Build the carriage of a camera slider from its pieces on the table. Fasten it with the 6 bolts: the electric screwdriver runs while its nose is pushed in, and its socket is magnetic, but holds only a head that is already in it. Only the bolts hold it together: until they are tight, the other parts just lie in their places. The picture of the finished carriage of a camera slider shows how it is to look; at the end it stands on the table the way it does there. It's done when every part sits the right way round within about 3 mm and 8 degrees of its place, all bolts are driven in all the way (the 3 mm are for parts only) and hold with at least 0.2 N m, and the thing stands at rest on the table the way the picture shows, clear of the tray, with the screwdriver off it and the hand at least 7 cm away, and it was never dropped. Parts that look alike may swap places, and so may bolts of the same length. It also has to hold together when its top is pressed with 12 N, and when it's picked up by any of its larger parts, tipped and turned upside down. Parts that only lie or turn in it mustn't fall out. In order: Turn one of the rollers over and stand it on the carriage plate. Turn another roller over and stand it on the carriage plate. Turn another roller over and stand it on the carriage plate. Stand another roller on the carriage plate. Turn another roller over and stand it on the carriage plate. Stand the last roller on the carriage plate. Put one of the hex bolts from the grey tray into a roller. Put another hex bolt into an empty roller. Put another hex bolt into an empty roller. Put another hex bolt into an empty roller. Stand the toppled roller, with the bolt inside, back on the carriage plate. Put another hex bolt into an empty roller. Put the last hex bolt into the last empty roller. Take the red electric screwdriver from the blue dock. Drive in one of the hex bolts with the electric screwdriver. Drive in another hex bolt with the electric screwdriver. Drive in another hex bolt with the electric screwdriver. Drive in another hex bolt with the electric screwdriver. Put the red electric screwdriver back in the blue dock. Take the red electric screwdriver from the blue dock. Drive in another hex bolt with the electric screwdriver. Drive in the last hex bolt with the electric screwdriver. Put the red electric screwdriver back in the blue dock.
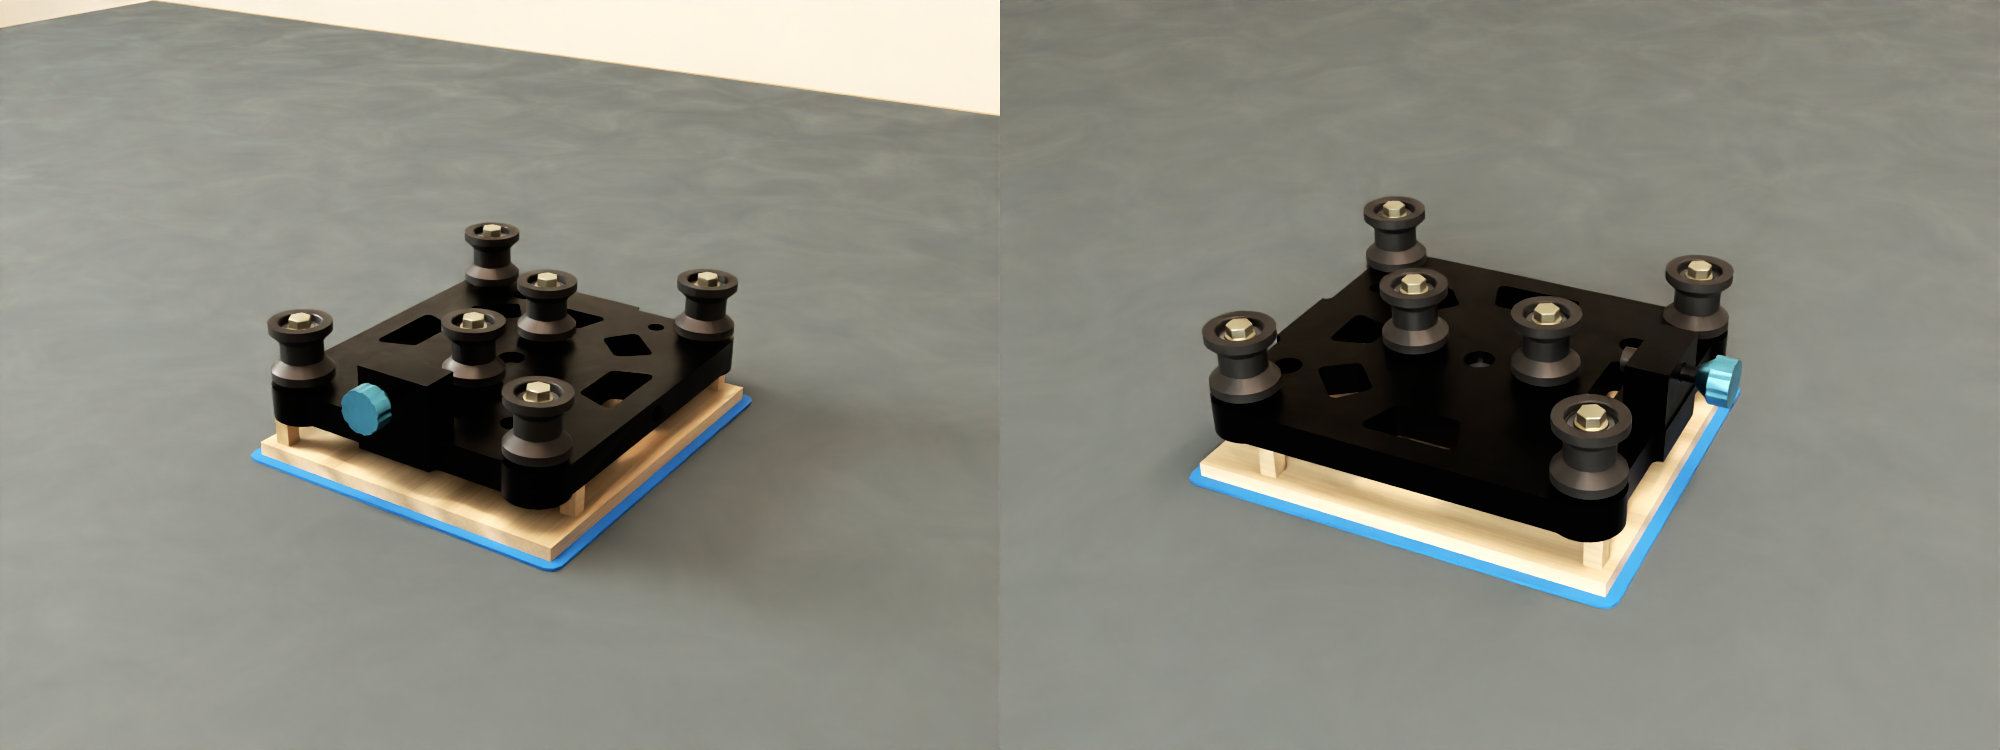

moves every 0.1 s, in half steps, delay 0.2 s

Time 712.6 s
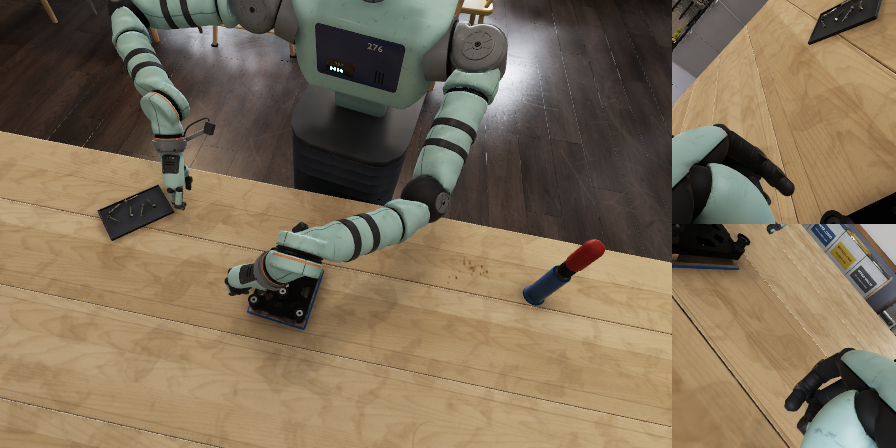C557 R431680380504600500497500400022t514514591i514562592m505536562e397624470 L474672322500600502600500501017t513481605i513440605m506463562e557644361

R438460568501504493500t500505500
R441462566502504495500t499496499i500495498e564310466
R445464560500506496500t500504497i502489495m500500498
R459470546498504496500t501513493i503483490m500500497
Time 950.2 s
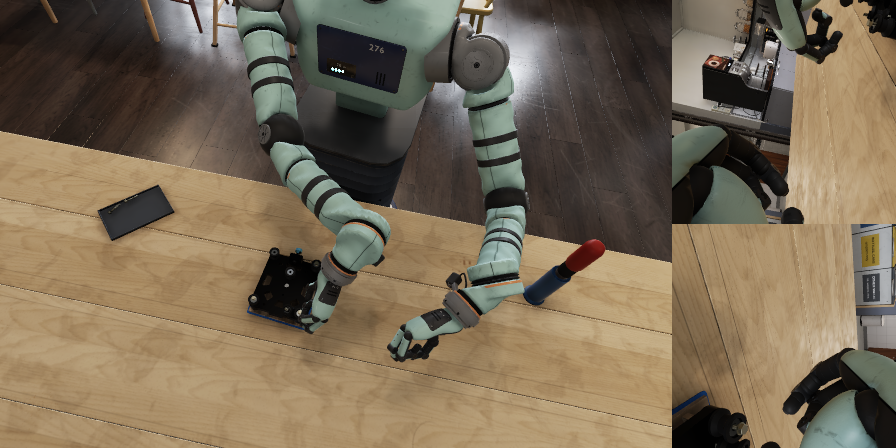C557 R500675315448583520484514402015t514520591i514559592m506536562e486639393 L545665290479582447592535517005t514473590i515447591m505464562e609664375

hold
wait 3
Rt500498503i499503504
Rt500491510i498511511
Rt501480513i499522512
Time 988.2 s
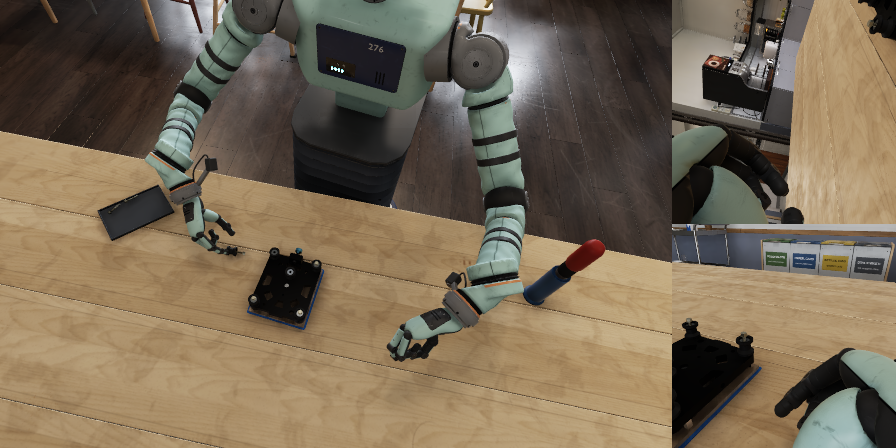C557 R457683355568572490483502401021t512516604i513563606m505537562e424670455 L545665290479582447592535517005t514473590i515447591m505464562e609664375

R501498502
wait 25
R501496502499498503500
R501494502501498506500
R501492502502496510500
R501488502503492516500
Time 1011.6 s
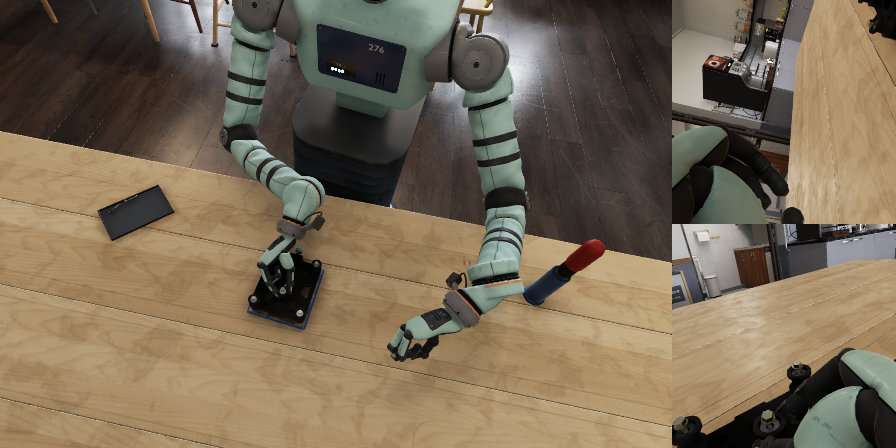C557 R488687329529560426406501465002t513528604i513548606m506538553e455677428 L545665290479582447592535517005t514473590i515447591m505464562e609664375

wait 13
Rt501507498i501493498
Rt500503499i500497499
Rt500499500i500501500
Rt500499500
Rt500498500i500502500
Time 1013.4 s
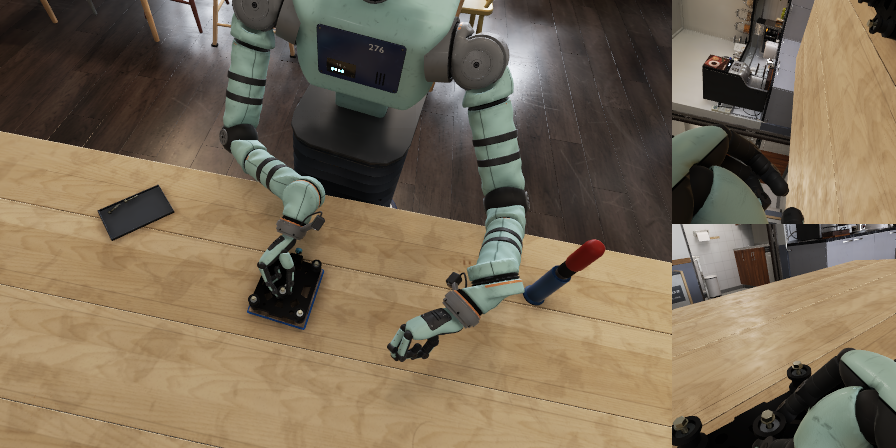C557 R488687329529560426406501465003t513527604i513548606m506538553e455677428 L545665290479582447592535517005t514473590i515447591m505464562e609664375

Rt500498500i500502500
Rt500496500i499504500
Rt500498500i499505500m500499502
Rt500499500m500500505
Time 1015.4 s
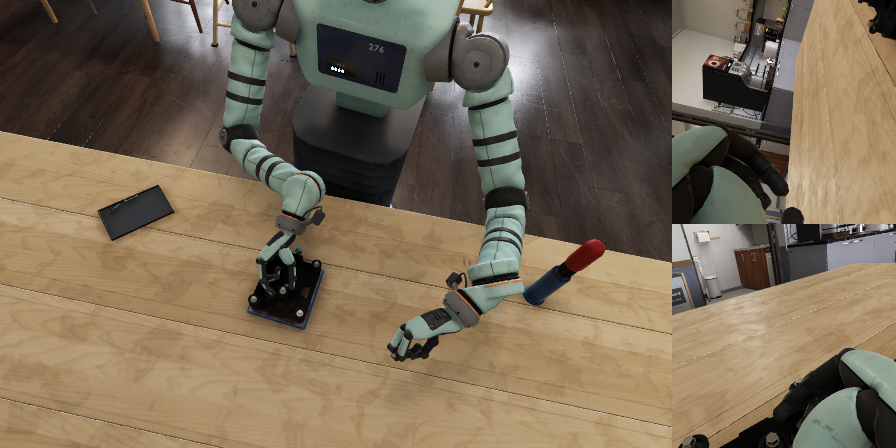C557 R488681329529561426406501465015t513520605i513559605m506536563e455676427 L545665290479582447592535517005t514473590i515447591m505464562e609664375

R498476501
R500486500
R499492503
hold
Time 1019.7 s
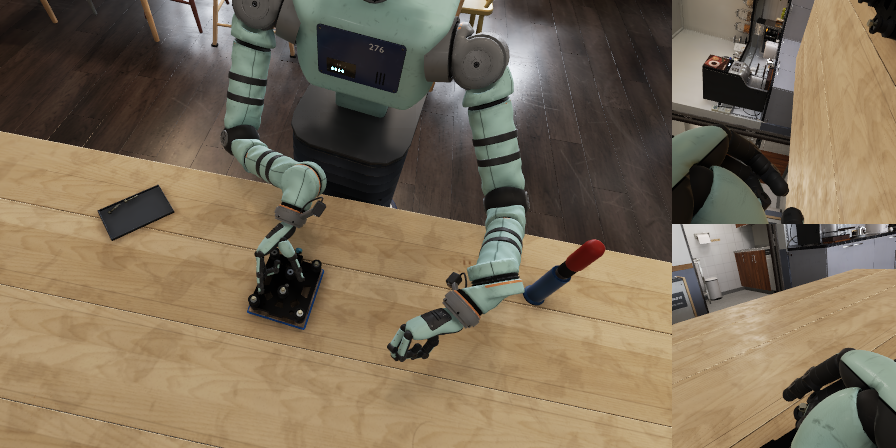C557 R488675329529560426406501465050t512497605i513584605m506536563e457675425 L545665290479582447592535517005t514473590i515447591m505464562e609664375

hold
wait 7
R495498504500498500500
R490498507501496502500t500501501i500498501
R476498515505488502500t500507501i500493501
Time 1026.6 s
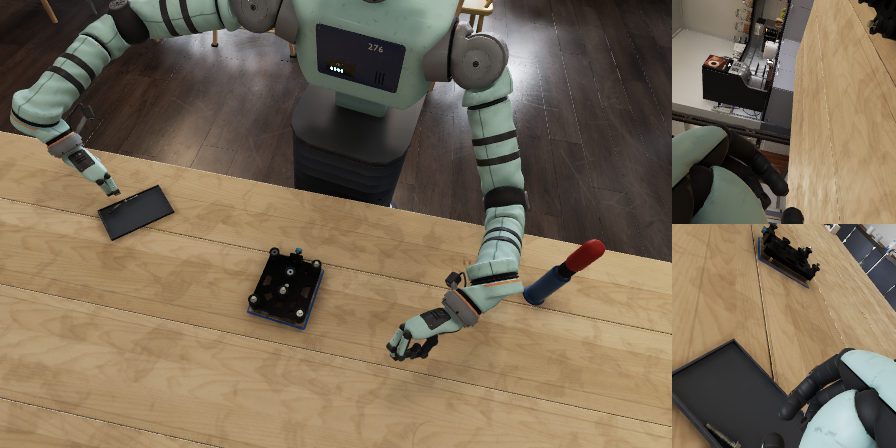C557 R389682386510599509567500426006t515526590i515553592m506536562e397627464 L545665290479582447592534517005t514473590i515447591m505464562e609664375

R507536501499498503500
R504530500
R501522502
R501514502
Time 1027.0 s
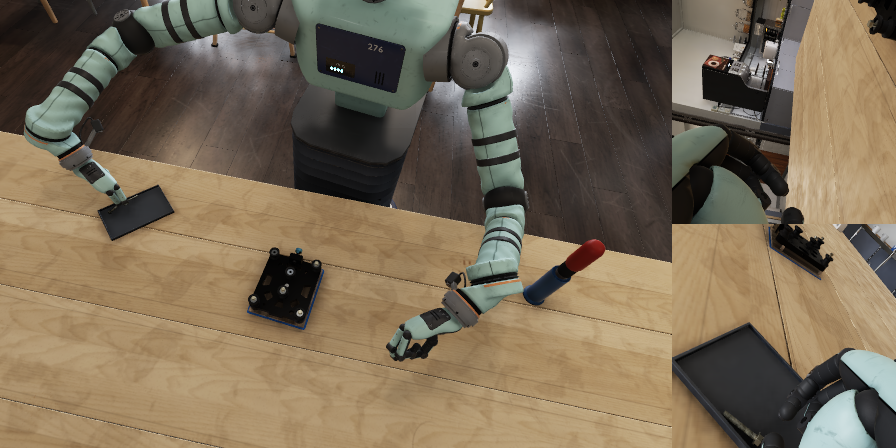C557 R390691386509599509569500427006t515526590i515553592m506536562e399633462 L545665290479582447592534517005t514473590i515447591m505464562e609664375

R503506501500498500500
R506500499500492500500
R509498496500486500500
R510498493500480500500t499500500
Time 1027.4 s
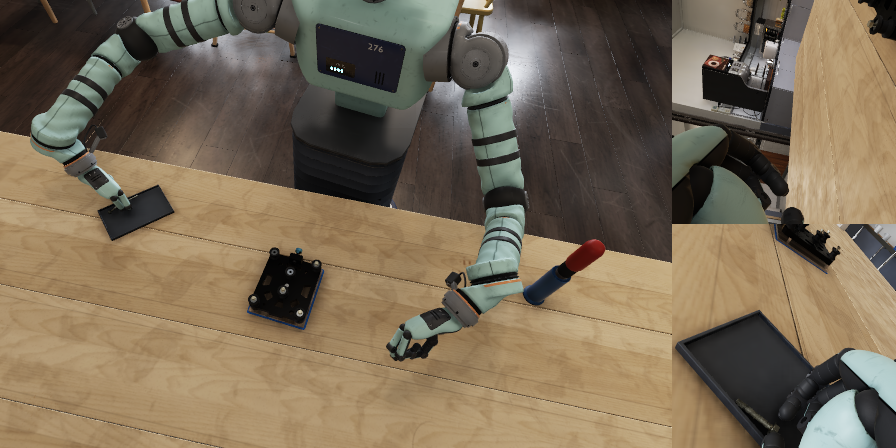C557 R390696386509599509569500428006t515526590i515553592m506536562e400636461 L545665290479582447592534517005t514473590i515447591m505464562e609664375

R512498493500476500500
R513498495500472500500
R513496495500468500500
R515494496501468502500
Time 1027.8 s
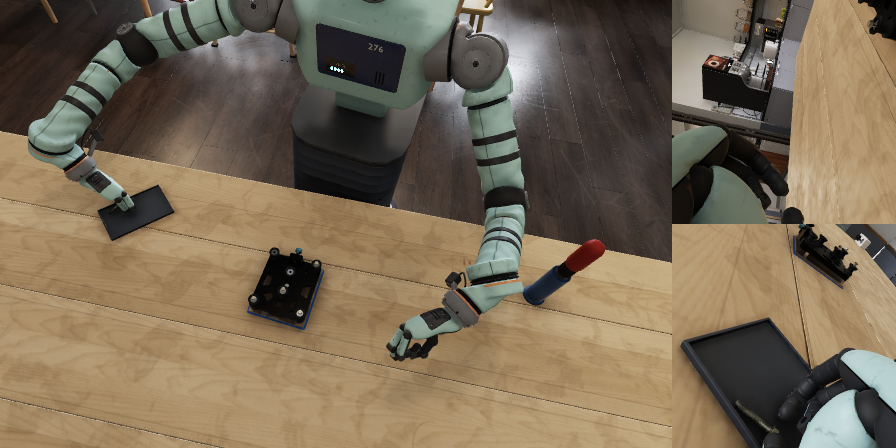C557 R392696385508599510577500436006t515526590i515553592m506536562e400637456 L545665290479582447592534517005t514473590i515447591m505464562e609664375

R516496497501468502500
R513496499500472500500
R512496497500476500500
R508496499500486500500
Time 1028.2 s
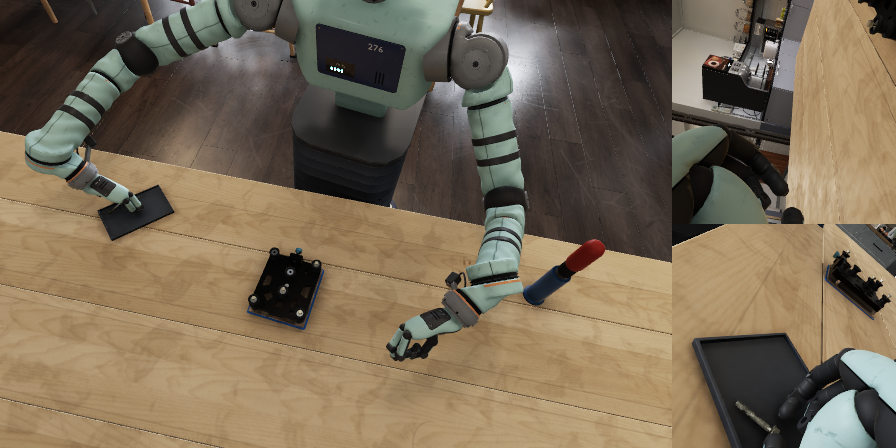C557 R395696384505599512590500456006t514526590i515553592m506536562e402638449 L545665290479582447592534517005t514473590i515447591m505464562e609664375

R504494500500494500500
R503488503
R501480502
R498468501
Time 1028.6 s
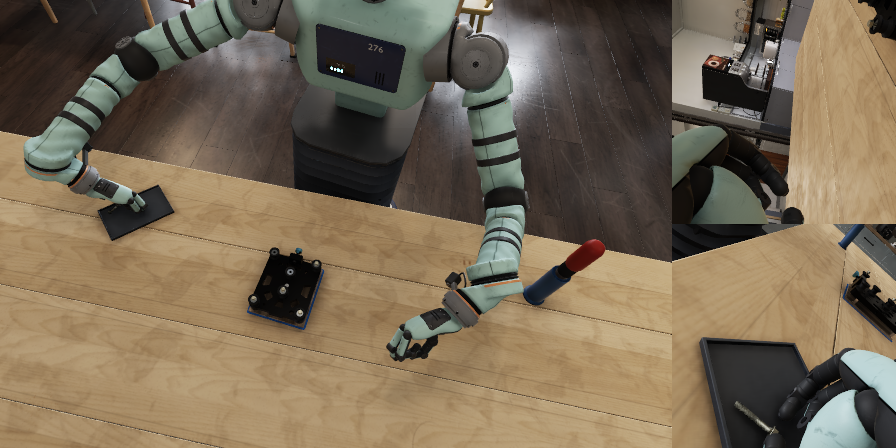C557 R397696383504599512595500470006t514526590i515553592m506536562e402638446 L545665290479582447592534517005t514473590i515447591m505464562e609664375

R496456500
R494446501
R494444501
R496456502
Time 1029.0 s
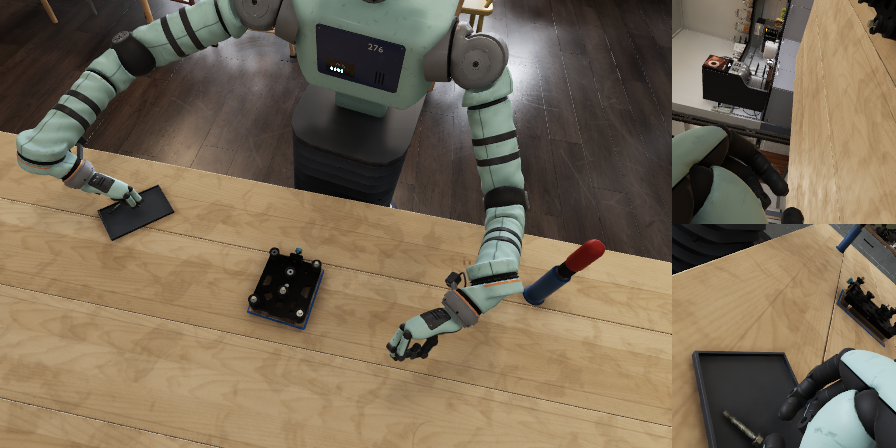C557 R396690383504599512596500470006t514526590i515553592m506536562e401635447 L545665290479582447592534517005t514473590i515447591m505464562e609664375

R496472502
R498486501
R501494502
hold
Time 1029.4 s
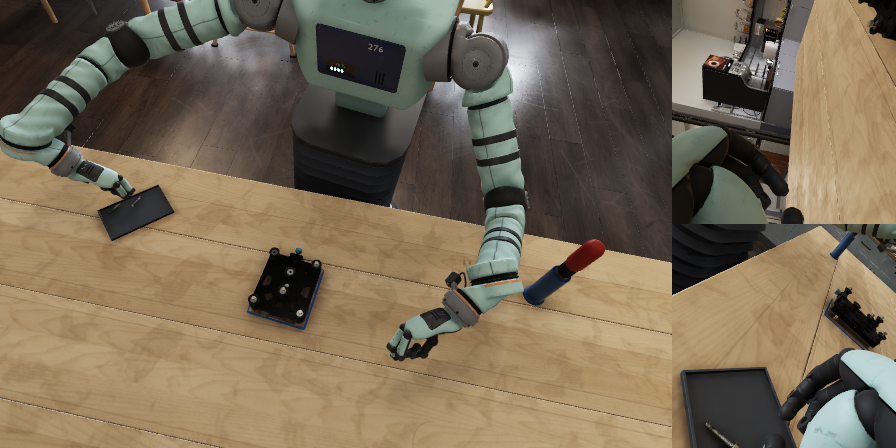C557 R394681383504599512596500470006t514526590i515553592m506536562e400630447 L545665290479582447592535517005t514473590i515447591m505464562e609664375

hold
hold
hold
R503496501
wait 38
R503500503
R504506505
R505518507500502500500
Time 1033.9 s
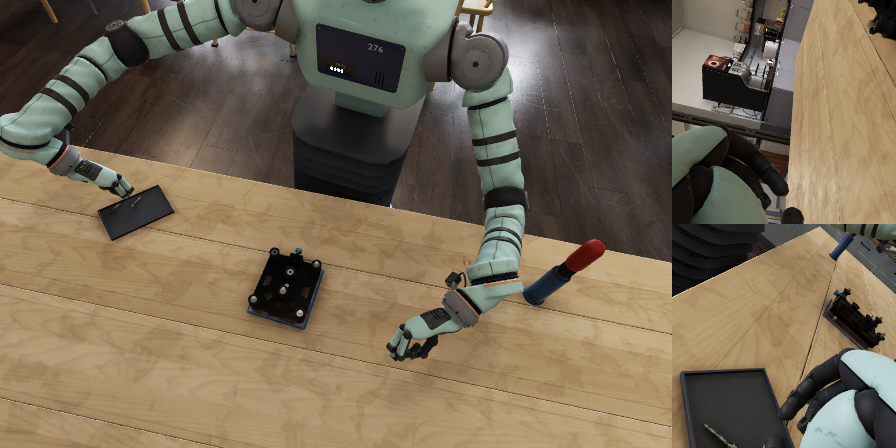C557 R394681383504599512595500470006t514526590i515553592m506536562e399630447 L545665290479582447592534517005t514473590i515447591m505464562e609664375

R507530510500504500500
R509536511498504501500
R508538509498504501500
R506534508
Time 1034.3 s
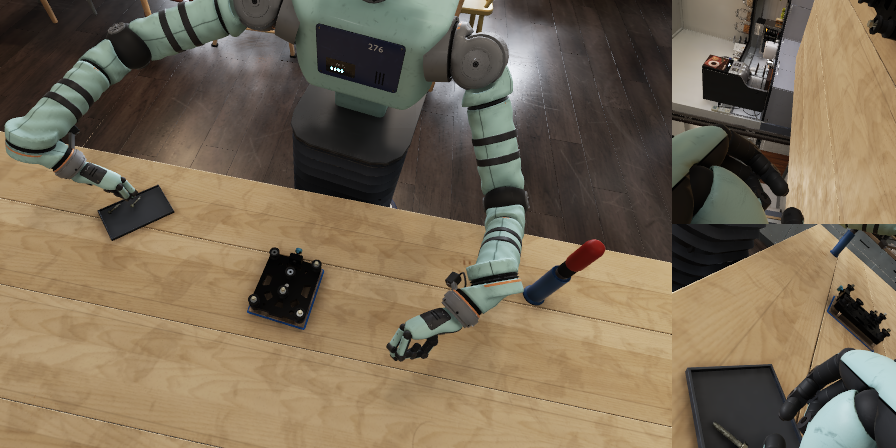C557 R395685384504599512595500469006t514526590i515553592m506536562e400632449 L545665290479582447592535517005t514473590i515447591m505464562e609664375

R504528505
R503522503
R503516503
R503510501
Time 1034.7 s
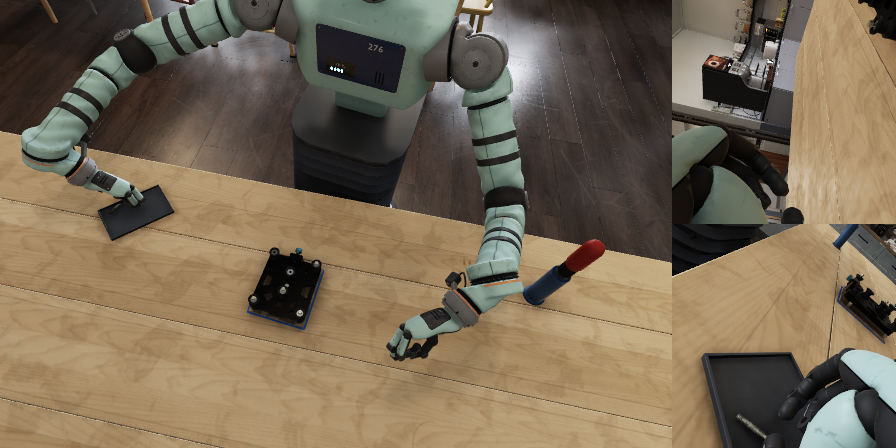C557 R396693385504599512594500467006t514526590i515553592m506536562e401637450 L545665290479582447592534517005t514473590i515447591m505464562e609664375

R503506501
R501502502
hold
hold
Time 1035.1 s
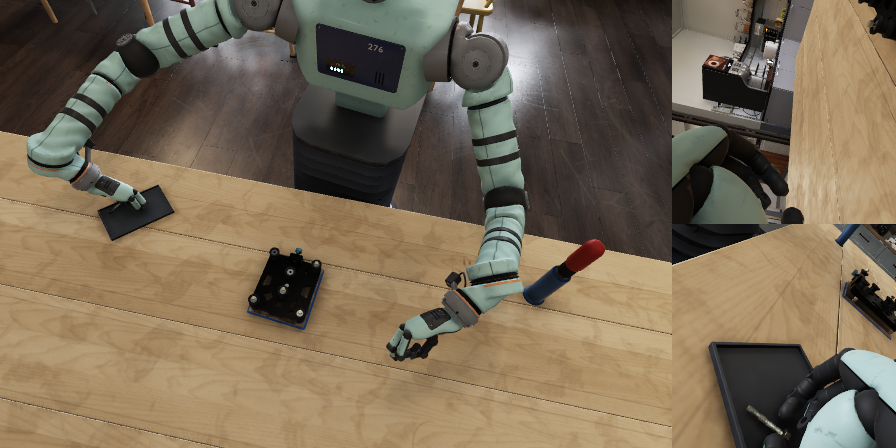C557 R396697385504599512594500467006t514526590i515553592m506536562e402638449 L545665290479582447592535517005t514473590i515447591m505464562e609664375

Ri500501500
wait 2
Rt501500500
Rt500503500i500498500
Rt500502499i500498499
Rt501504498i501496498m500500498
Rt501504498i501495498m500500497
hold
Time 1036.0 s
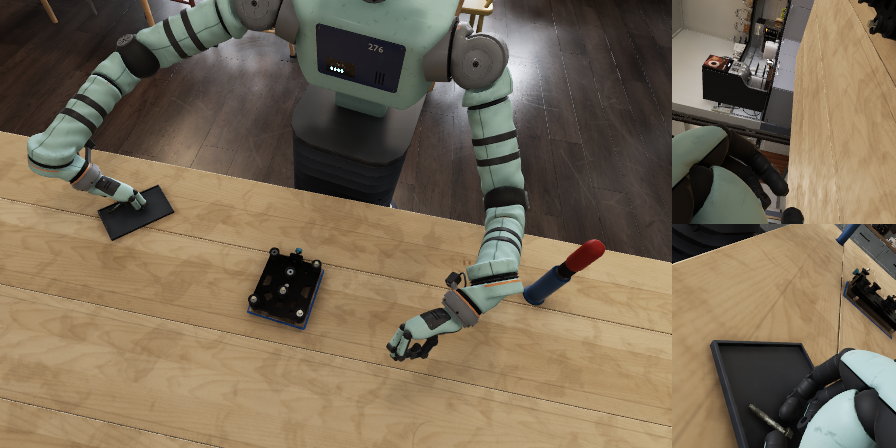C557 R396697385504599512594500467004t514527590i515552591m506536562e402638449 L545665290479582447592535517005t514473590i515447591m505464562e609664375

Rt500503500m500500497
Ri500498500m500500497
Rt500502500i500498500
Rt500503500i500498500m500500497
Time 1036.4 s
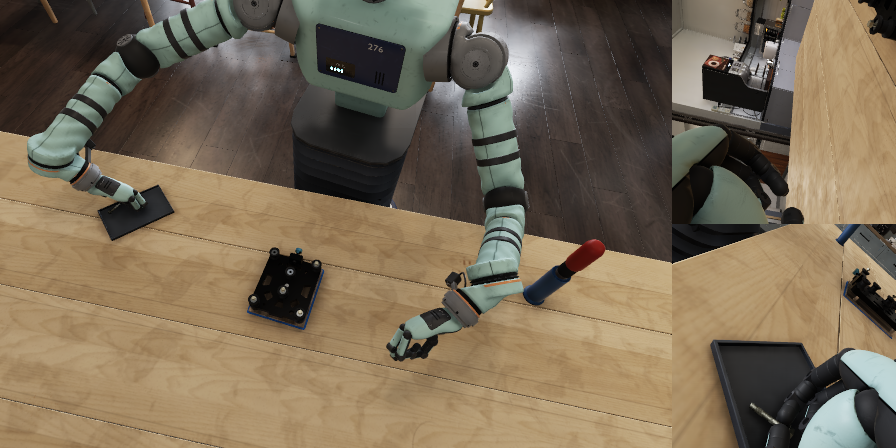C557 R396697385504599512594500467000t515532588i516547589m506536558e402638449 L545665290479582447592535517005t514473590i515447591m505464562e609664375

Ri500498500
Rt500501500m500501498
Rt500498501i500501501m500501500
Rt500500501i500499500m500500502
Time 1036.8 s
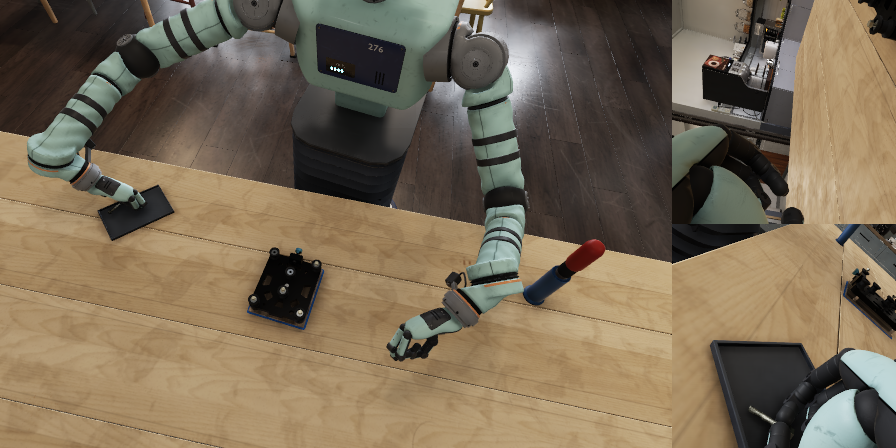C557 R396697385504599512594500467000t515533589i516546590m506536555e402638449 L545665290479582447592535517005t514473590i515447591m505464562e609664375

Rt500502500i500498500
Ri500498499
Rt500503499i500498499
hold
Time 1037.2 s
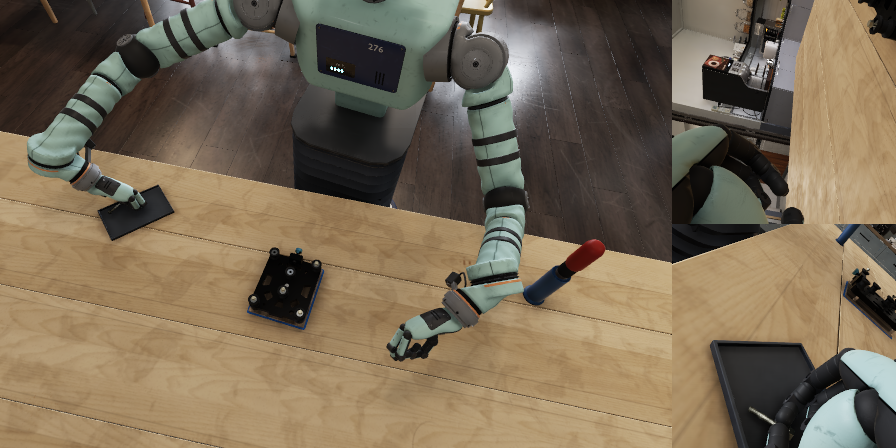C557 R396697385504599512594500467000t515533590i516545591m506537556e402638449 L545665290479582447592535517005t514473590i515447591m505464562e609664375

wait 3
Rm500500499
hold
R501496502
R501492502m500501499
R503486501
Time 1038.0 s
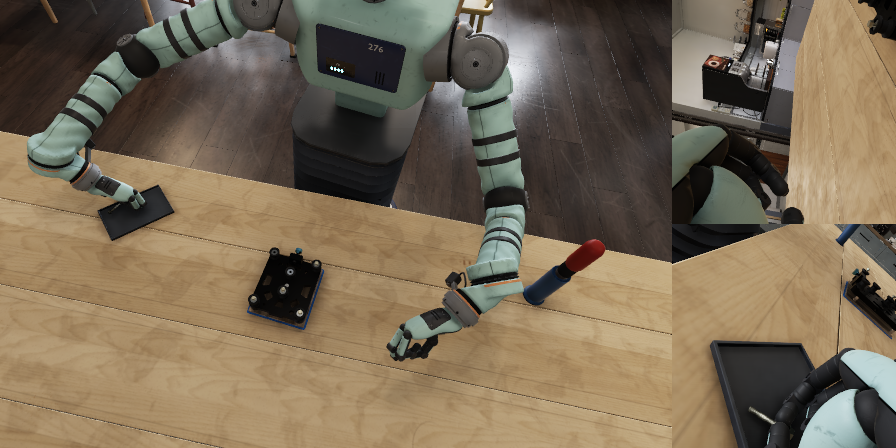C557 R396697385504599512594500467000t515533590i516545590m506537556e402638449 L545665290479582447592535517005t514473590i515447591m505464562e609664375

R503480501
R501476502
R501474502
R503478503
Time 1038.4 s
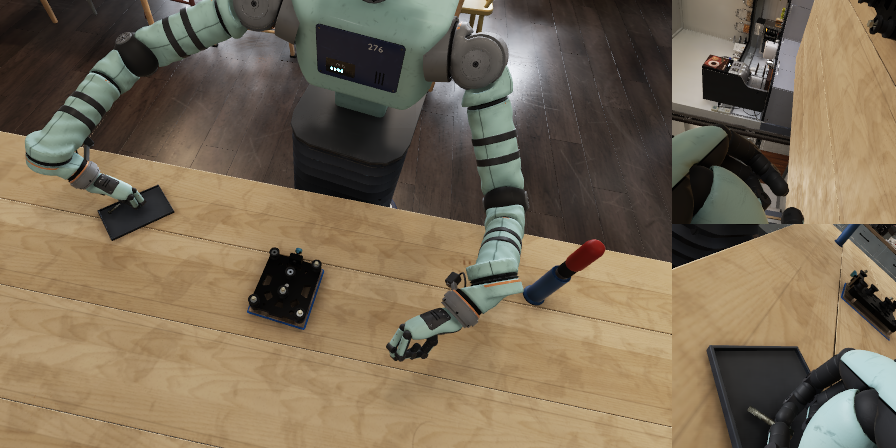C557 R396695385504599512594500467000t515534590i516546591m506538555e401637450 L545665290479582447592534517005t514473590i515447591m505464562e609664375

R503484503
R503490501
hold
hold
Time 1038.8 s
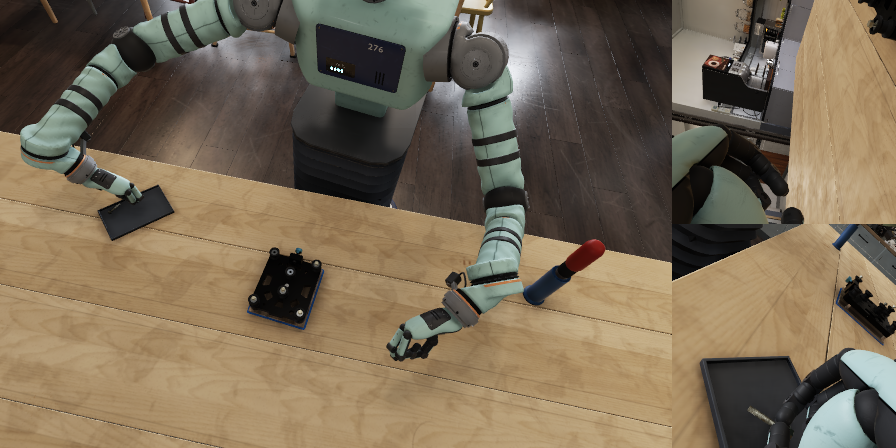C557 R396691385504599512594500467000t515534590i516546591m506538555e400635451 L545665290479582447592535517005t514473590i515447591m505464562e609664375

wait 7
Rm500500501
R501496502
hold
hold
hold
hold
hold
hold
Rt500501499
hold
hold
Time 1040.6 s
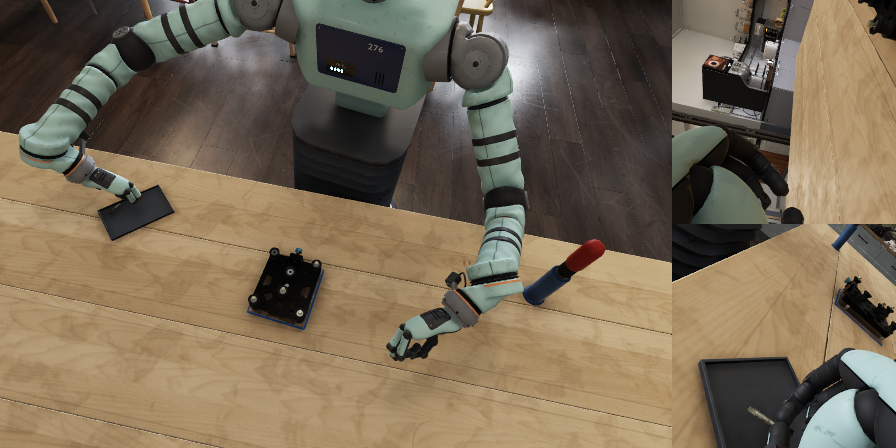C557 R396690385504599512594500467000t515534590i516546591m506538555e400635451 L545665290479582447592534517005t514473590i515447591m505464562e609664375

hold
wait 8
L499498503
R503492501 L496498506
R506488499498498501500 L491502515499498498500
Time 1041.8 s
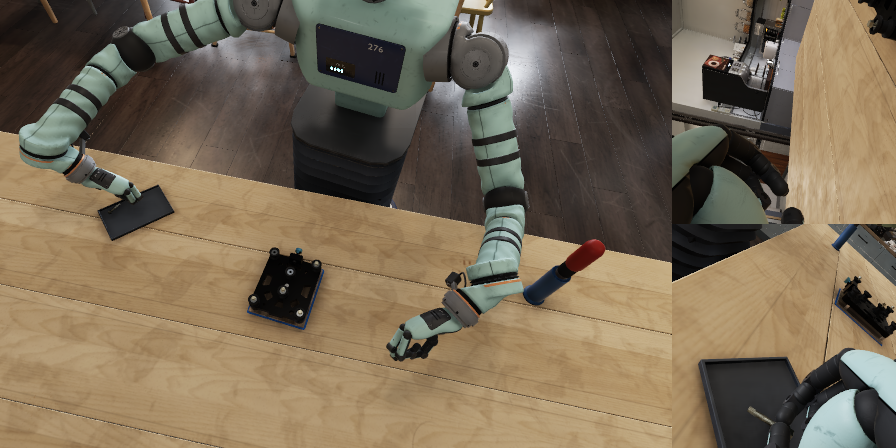C557 R396690385504599512594500467000t515533589i516545591m506538555e400635451 L545665290479582447592534517005t514473590i515447591m505464562e609664375

R515482496496496502500 L481506526501496497500
R528478490494492502500 L466512538502496495500
R544476481490486502500 L454518550501494493500
R559476475486480502500 L445522558501492493500e463534525
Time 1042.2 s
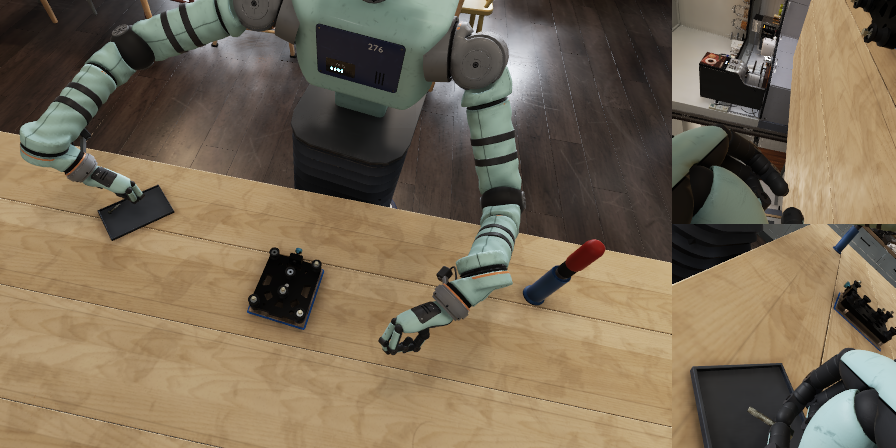C557 R398689384503599510595500469000t515533589i516545591m506538555e400634451 L542666293481582447592533518005t514473590i515447591m505464562e608665377

R570478470482476503500 L442522562501492493500
R575480468482474503500 L441522565503492492500
R577482467481474502500 L438522563503490492500
R577484467480474500500 L440522563503490492500
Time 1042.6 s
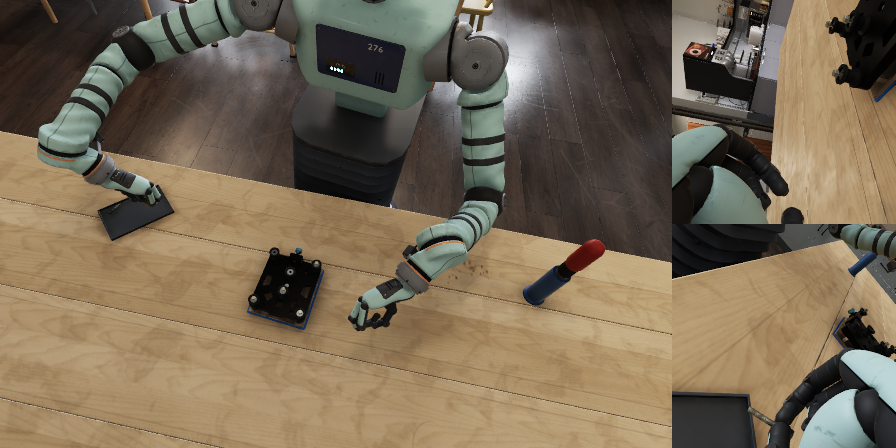C557 R409684379500600501598500482000t515533589i516545591m506538555e400635451 L531671305489584447593528524005t514473590i515447591m505464562e602672382

R577484467480474498500 L442524562503492492500e441528534
R577482467480474498500 L446522558503494492500
R577482467480476498500 L456516549502494495500
R575482468479478496500 L467512536501494497500e480504509
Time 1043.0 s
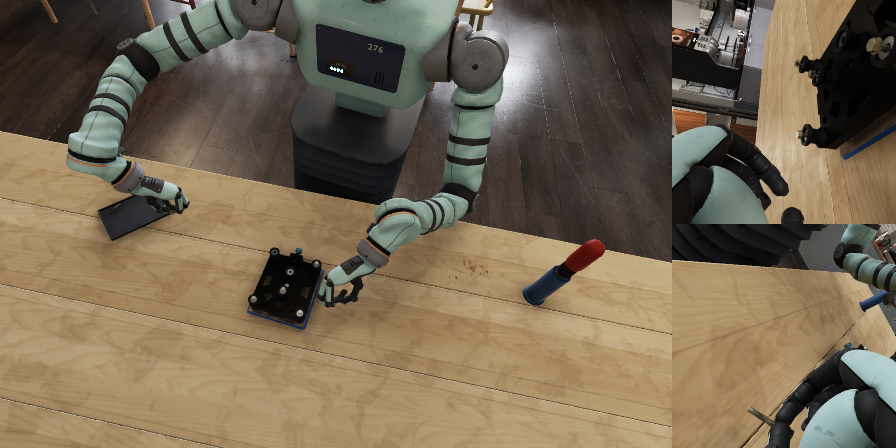C557 R428681370501599484600500505000t515533589i516545591m506538555e403639446 L516678320499586449593520531005t514473590i515447591m505464562e590678389

R574484469476480495500 L483508520501498497500
R570484470473482494500 L494504511e504494490
R564486472471486493500
R561488474468490492500
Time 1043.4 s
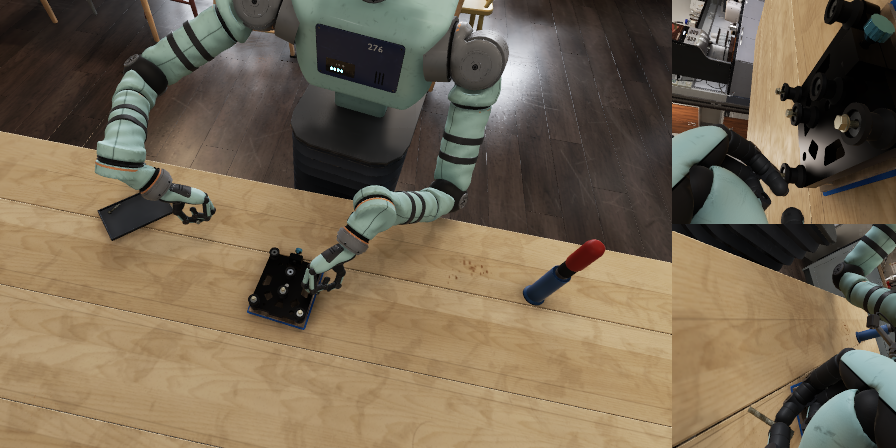C557 R443678363506595471598500520000t515533589i516545591m506538555e407644439 L510681326503586449592517534005t514473590i515447591m505464562e585680392

R559488475467492490500
R559488475467492488500
R557488476467492488500t501501500
R557488476467494488500e544550496
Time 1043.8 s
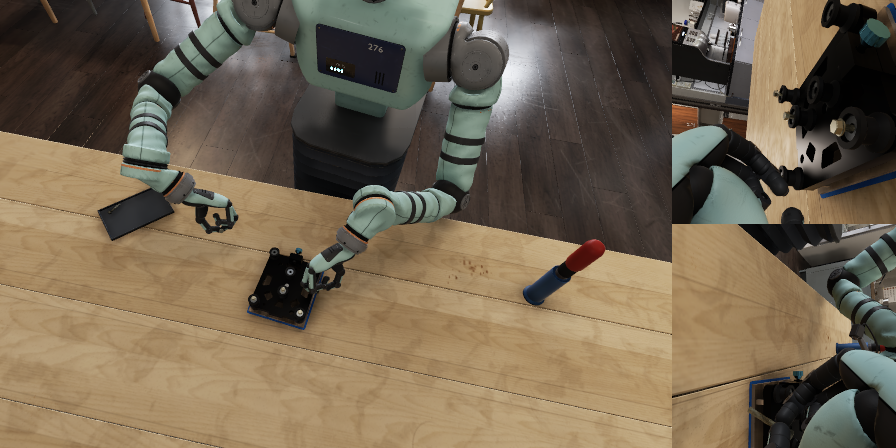C557 R458675355516584448596499529000t515533589i516545590m506538555e412652437 L509681326502586450592517534005t514473590i515447591m505464562e586680392

R556490478467494490500i500498499
R554490479469494489500
R552490480471496488500
R549492481471496488500
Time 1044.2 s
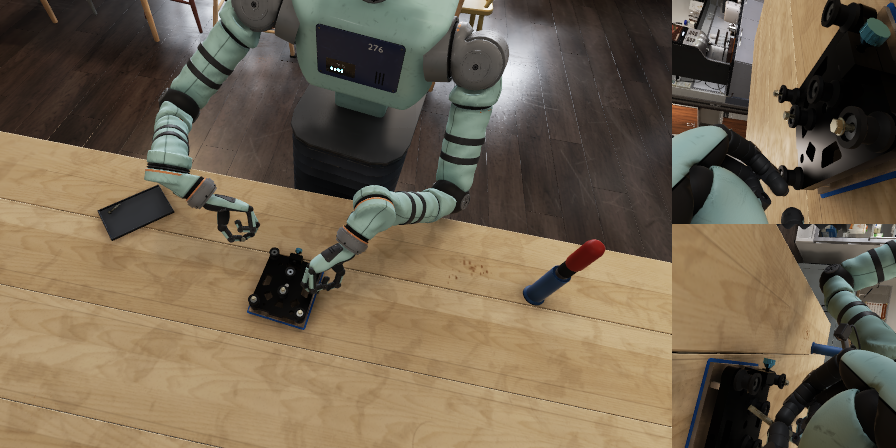C557 R470673349526567431594499535000t516533590i516545590m506538555e421662437 L509681326502586450592517534005t514473590i515447591m505464562e586680392

R546492480474494489500
R542492482476496491500
R539494484478496490500
R538494486479496492500
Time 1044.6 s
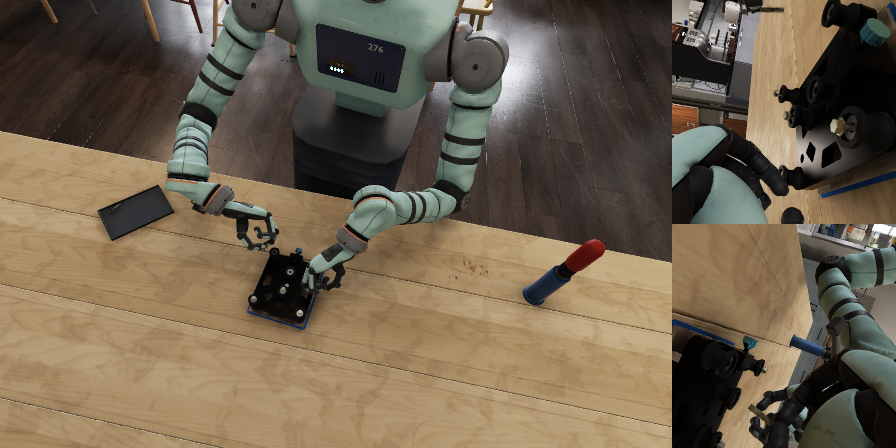C557 R480671345533552421592499538000t516533590i516545590m506538555e431669436 L509681326502586450592517534005t514473590i515447591m505464562e586680392

R536494487479496492500
R534498488481496491500
R530502489483498492500t499502499
R525508492487498495500
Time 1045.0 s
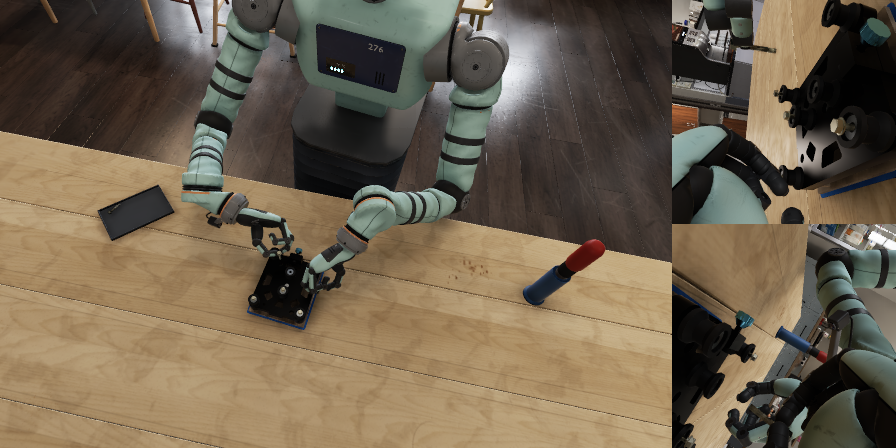C557 R489670340540534415591499542000t516533590i516545590m506538555e439674435 L509681326502586450592517534005t514473590i515447591m505464562e586680392

R515514496492498497500
R508518499495500498500
R503516501497500499500 L501496502500498500500
R501512502
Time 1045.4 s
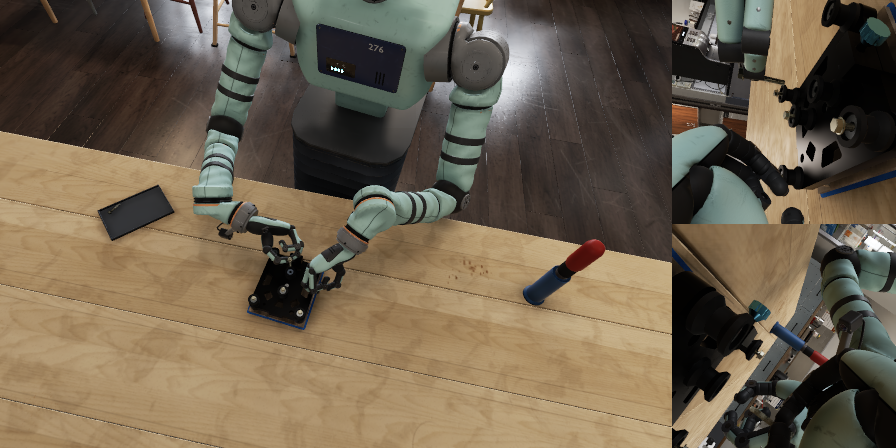C557 R494673339542525413590499543000t515533590i516545591m506538555e446677435 L510681326502586450592517534005t514473590i515447591m505464562e586680392

R500508500 L501496502500500500500
hold
hold
hold
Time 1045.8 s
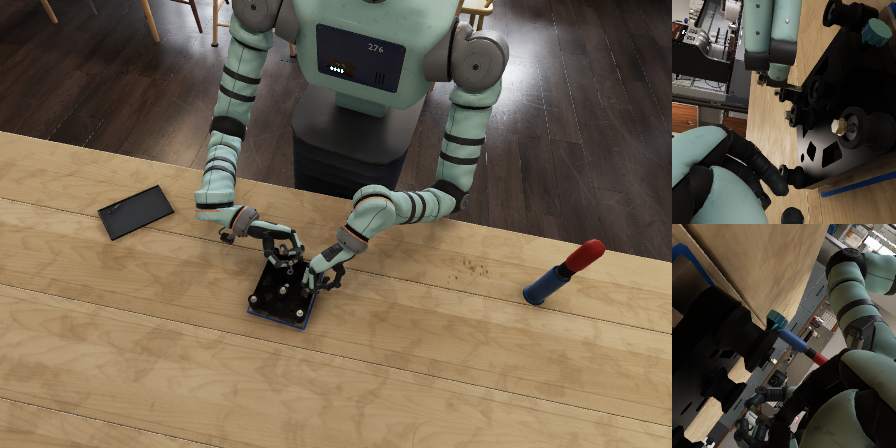C557 R494675338542524413590499543000t515533590i516545591m506538555e447678435 L510681326503586450592517535005t514473590i515447591m505464562e585680392

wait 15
Rt501502500
hold
hold
Ri500497499
Rt500502499
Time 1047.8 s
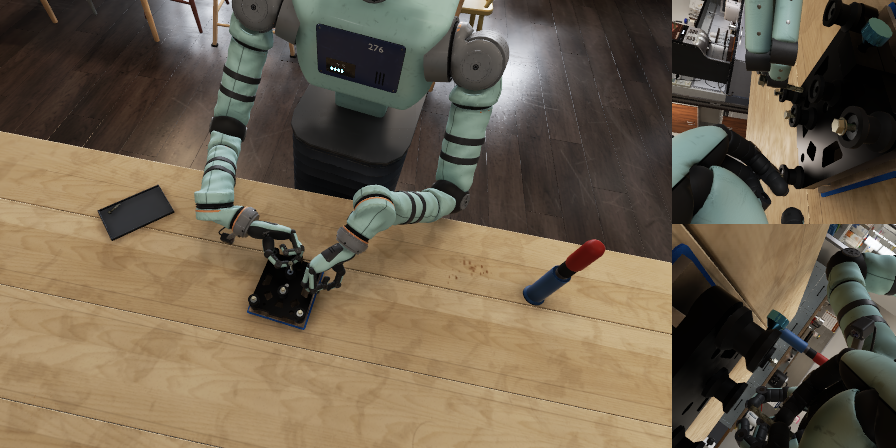C557 R494676338542525413590499543000t515534590i516545591m506538555e447678435 L510681326503586450592517535005t514473590i515447591m505464562e585680392

hold
hold
hold
hold
